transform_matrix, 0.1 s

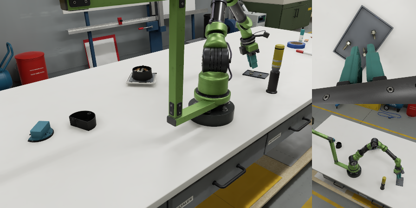R 133 -490 818, -18 -30 -94, -86 52 0, 14. Camera -573 751 1269, 69 -58 -44, -65 -76 -2
matrix: -0.485 -0.856 -0.178 0.133 -0.803 0.517 -0.297 -0.490 0.346 -0.001 -0.938 0.818; gripper: 0.014

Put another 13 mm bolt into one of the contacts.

matrix: -0.480 -0.867 -0.137 0.114 -0.835 0.499 -0.232 -0.502 0.269 0.003 -0.963 0.815; gripper: 0.046
